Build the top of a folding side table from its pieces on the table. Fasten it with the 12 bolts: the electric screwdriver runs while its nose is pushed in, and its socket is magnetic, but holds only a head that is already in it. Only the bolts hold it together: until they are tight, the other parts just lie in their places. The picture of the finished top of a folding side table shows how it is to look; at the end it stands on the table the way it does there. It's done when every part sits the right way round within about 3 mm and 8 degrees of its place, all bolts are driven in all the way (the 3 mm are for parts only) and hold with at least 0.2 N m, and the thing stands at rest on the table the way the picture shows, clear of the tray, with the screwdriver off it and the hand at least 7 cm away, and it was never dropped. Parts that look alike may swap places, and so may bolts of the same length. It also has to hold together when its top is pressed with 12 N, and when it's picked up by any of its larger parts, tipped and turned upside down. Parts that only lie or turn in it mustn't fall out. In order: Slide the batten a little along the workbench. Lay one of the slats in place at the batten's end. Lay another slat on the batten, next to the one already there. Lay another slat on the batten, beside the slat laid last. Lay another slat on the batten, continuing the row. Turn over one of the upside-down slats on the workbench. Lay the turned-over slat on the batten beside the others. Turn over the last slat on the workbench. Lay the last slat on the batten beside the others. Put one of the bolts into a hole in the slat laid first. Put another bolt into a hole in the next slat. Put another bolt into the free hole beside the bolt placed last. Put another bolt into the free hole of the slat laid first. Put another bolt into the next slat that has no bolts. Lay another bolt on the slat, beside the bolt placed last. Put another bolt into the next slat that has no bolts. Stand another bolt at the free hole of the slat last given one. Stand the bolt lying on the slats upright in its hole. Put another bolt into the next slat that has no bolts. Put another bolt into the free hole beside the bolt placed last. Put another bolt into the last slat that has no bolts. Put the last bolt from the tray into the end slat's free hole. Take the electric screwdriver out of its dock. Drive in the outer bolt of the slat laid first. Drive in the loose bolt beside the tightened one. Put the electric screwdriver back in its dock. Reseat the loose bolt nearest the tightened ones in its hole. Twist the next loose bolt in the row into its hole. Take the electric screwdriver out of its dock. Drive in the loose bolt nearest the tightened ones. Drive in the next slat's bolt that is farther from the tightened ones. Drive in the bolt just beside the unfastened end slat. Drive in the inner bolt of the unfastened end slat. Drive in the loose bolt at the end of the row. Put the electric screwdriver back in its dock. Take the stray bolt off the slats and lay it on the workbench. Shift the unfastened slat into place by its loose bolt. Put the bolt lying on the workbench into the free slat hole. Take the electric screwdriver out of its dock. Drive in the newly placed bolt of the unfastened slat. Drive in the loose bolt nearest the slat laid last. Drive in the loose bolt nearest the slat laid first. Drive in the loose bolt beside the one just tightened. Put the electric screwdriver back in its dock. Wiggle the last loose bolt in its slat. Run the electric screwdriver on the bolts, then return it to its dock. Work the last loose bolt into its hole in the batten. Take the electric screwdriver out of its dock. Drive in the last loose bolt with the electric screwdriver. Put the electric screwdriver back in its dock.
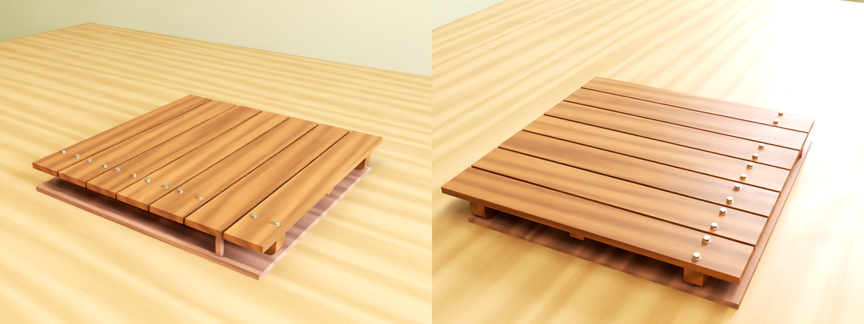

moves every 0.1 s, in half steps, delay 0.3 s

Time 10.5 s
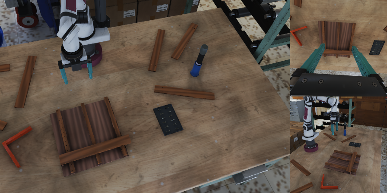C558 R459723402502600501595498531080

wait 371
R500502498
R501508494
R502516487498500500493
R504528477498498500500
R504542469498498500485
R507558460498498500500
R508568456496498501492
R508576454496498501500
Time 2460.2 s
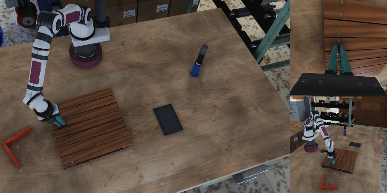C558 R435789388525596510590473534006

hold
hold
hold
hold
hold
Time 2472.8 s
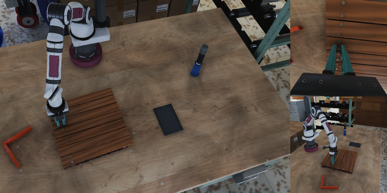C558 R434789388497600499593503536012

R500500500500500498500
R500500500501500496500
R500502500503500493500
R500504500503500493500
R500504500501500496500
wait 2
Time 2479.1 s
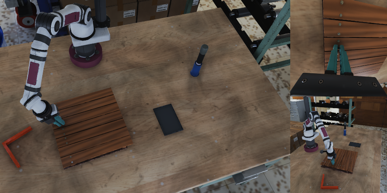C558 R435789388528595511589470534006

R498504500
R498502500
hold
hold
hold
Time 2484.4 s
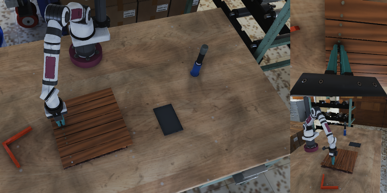C558 R435790388503600501593497536006

R500502500499500504500
R502502500499500504500
R502502500499500506500
R502502500499500506500
R502502500499500504500
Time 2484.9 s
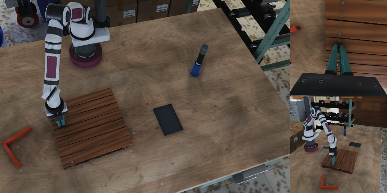C558 R435790388500600500593500536006

R502504500499500504500
R500504500497500505500
R500504500497500505500
R500506500499500506500
R500506500499500506500
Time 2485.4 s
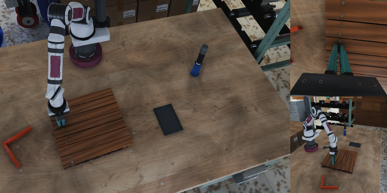C558 R435790388494600498593506536006

R500508500497500507500
R500508500497500507500
R500508500497500507500
R500510500497500507500
R500510500497500507500
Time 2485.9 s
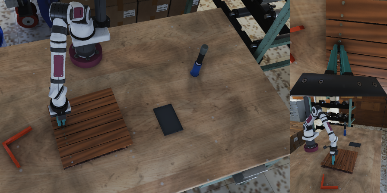C558 R434790388490599496593511536006

R500510500497500507500
R500510500499500506500
R500510500499500506500
R500510500497500507500
R500510500497500507500
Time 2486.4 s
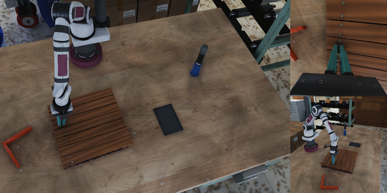C558 R434790388485599494592516535006

R500510500497500507500
R500512500497500507500
R500512500499500506500
R500512500499500506500
hold
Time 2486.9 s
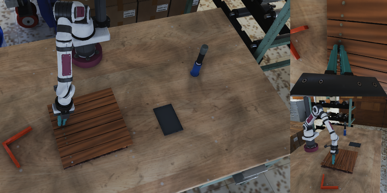C558 R434789388480598492591522535006

R500512500498500502500
hold
hold
hold
hold
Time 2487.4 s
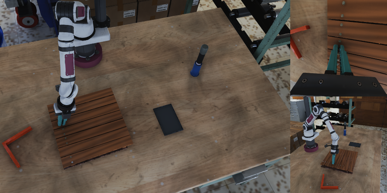C558 R434789388477597491590525535006

hold
R500510500
R500508500
R500506500
R500502502
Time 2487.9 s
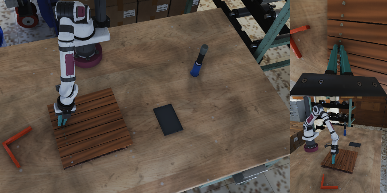C558 R434789388477597491590525535006

hold
hold
hold
hold
hold
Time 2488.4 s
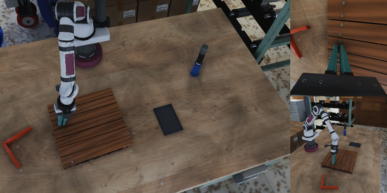C558 R434789388476597491590525535006

R500502502502500500514
R500502502502500500506
hold
hold
hold
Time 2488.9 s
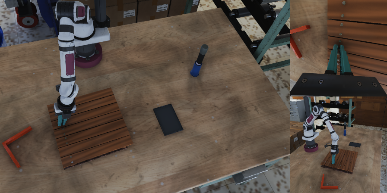C558 R434789387476597491590525535017

hold
hold
hold
hold
hold
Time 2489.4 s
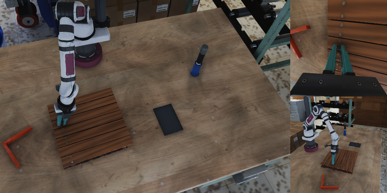C558 R434789388476597491590525535012

hold
hold
hold
R500502500
R500500500503500493500
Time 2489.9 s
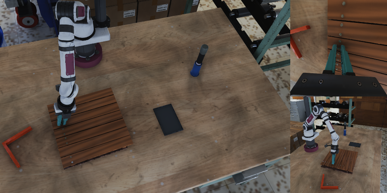C558 R434789388477597491590525535012

R500500500504500487500
R500500500507500482500
R500500500509500480500
R500500500508500478500
R500500500507500481500
hold
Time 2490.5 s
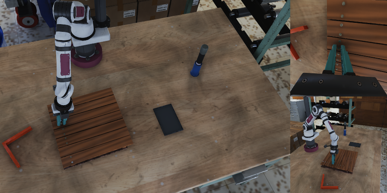C558 R434789388486599495592514536012

hold
hold
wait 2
R500500500500500498500
R500502500501500496500
R500502500503500493500
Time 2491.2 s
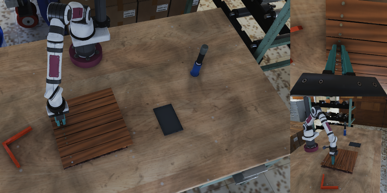C558 R435789388497600499593503536012

R500502500503500493500
R500502500501500496500
R500502500
R500502498
hold
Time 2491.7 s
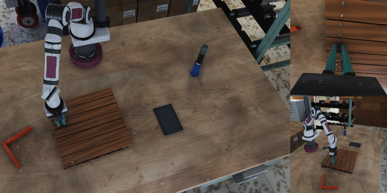C558 R435790388502600501593498536012

R500500500
hold
hold
hold
R500500500500500500488
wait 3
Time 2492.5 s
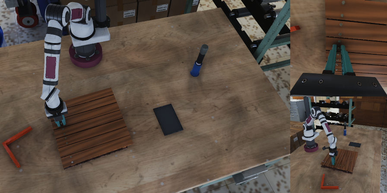C558 R435790388502600501593498536012

hold
hold
hold
hold
hold
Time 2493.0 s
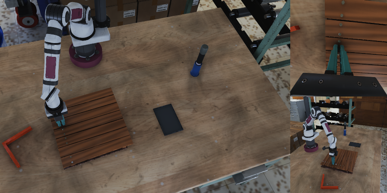C558 R435790388502600501593498536006

hold
hold
R500500500502500498500
R500502500501500496500
R500502500501500496500
R500502500501500496500
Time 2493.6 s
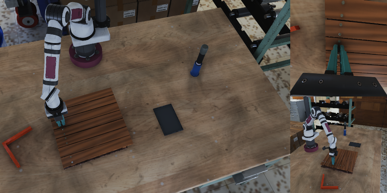C558 R435790388503600501593497536006

R500502500501500496500
R500502500501502494500
R500504500501500494500
R500504500501500496500
R498504500501500496500
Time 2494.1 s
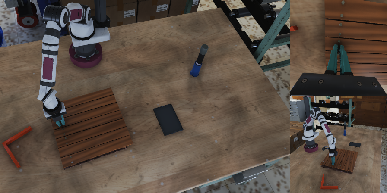C558 R435790388507600503593492536006

R498504500503500493500
R498506500503500493500
hold
R500508500503500495500
R498508498503500493500
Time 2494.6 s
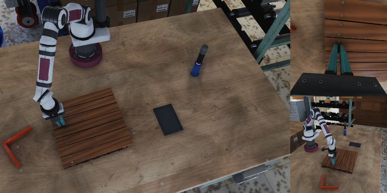C558 R435790388512599505592487536006

R498508498503500493500
R498510498501500494500
R498510498501500494500
R498510498501500494500
R498510498501500496500
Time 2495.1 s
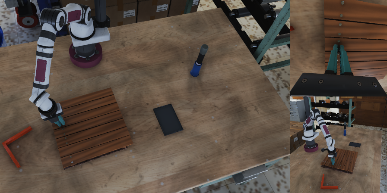C558 R435790388517598507592481536006

R498510498503500495500
R500510498503500493500
R500510498501500494500
R498510498501500494500
R498510498501500494500
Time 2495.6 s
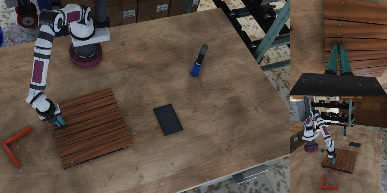C558 R435789388522597509591476535006

R498510498501500494500
R498510498503500495500
R498510498501500496500
hold
hold
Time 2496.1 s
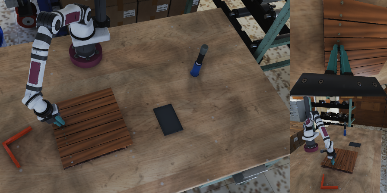C558 R435789388527596511589471534006

hold
hold
hold
hold
hold
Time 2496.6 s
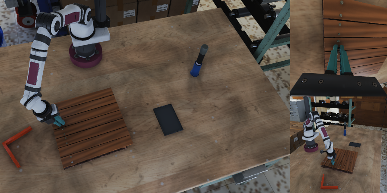C558 R435789388528595511589470534006

R498508498
R498506498
R498502498
hold
R498500498
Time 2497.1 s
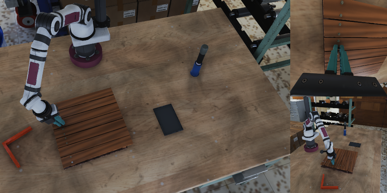C558 R435789388529595511589469534006

hold
hold
hold
R496500499500500502514
R498500498500500502506
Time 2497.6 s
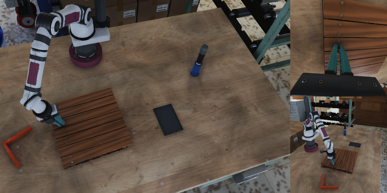C558 R435789388528595511589470535006

hold
hold
R498502500
hold
hold
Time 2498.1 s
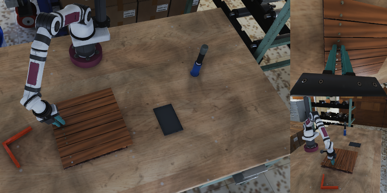C558 R435789388528595511589470534011

hold
hold
hold
hold
R500500500497500505500
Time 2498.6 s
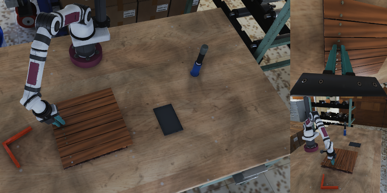C558 R435789388528595511589470535011

R500498500496500511500
R500498500495500517500
R500500500493500519500
R500502500492500522500
R500500500492500522500
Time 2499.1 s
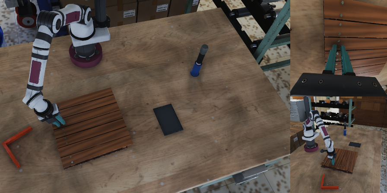C558 R435789388521597508591477535012

R500500500494500513500
hold
hold
hold
hold
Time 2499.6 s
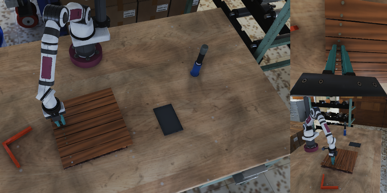C558 R435789388507600503593492536012

hold
R500498500
R500494500
R500490502500498500505
R500484502500494500500
R500482500500484502500
R500488498500468502500
R500496500498452500497
R500500500498442500500
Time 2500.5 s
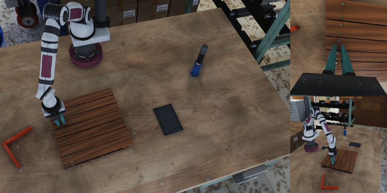C558 R435786388507600503592492539017

R500500500498440500500
R500500500498438500500
R500500500498438502500
R500500500498438502500
R500500500498438500500
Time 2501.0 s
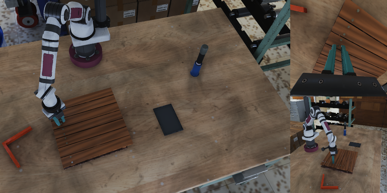C558 R435785388505600504563494578014

R500500500496438501500
R500500498496440501500
R500498498498440500500
R500498500498446502500
R500500500498458502500
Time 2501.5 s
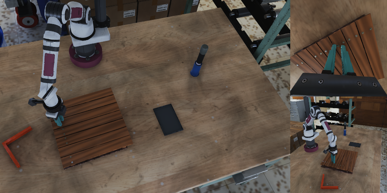C558 R435785388501600503509497600014

R500500500500474500500
hold
R500500500500498500500
hold
hold
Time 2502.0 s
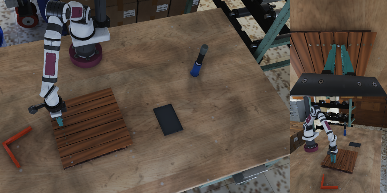C558 R435785388500600502471498596014

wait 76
R500502500
R502506500500500500503
R502512500
R502514502500500500497
R502514502
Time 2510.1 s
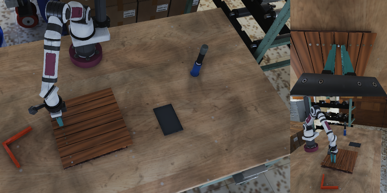C558 R435786388500600502471498596014

R502512502
R502510502
R502506500
R500504500
hold
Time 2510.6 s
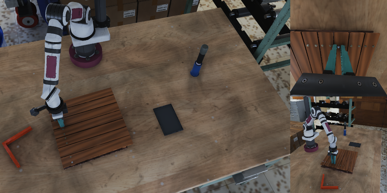C558 R436789389500600502471498596011

hold
hold
hold
R500504500
hold
